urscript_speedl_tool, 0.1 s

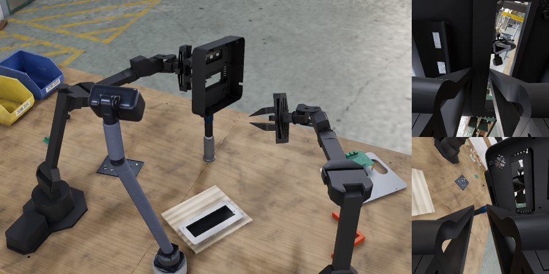R 131 967 1280, -85 34 40, -5 -82 57, 18. L -6 887 1422, 85 -12 -52, -3 96 -27, 22. Camera 1282, -1 63 78, 100 2 0

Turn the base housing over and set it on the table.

speedl(in_tool([0.001, 0.001, 0.004, 0.00, 0.00, 0.00]), a=5) # right
rq_move(186) # right
speedl(in_tool([0.010, 0.115, 0.129, 0.58, -0.05, -0.56]), a=5) # left
rq_move(189) # left
